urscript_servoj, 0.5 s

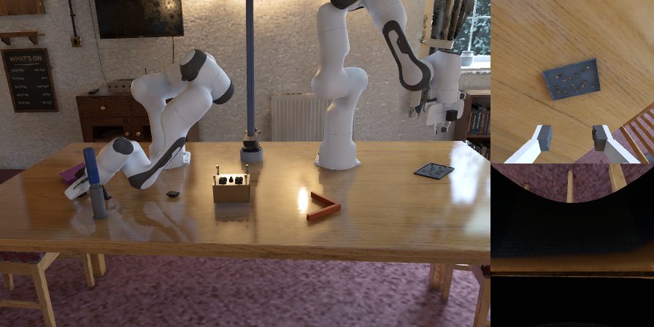R joints 61 70 -51 148 48 11 -106, 400 -583 17, -16 -74 -66, 98 -20 0, 41. L joints -41 -15 -39 161 -18 32 -28, 144 719 166, 0 0 -100, -59 81 0, 46. Camera 1678 177 585, -93 -12 -34, -11 99 -4
servoj([1.0685, 1.2174, -0.8884, 2.5901, 0.8361, 0.1983, -1.8419]) # right
rq_move(125) # right
servoj([-0.7226, -0.2650, -0.6825, 2.8087, -0.3146, 0.5628, -0.4901]) # left
rq_move(109) # left

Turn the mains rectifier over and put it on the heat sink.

servoj([1.1062, 1.1529, -0.9377, 2.6226, 0.8493, 0.2289, -1.8152]) # right
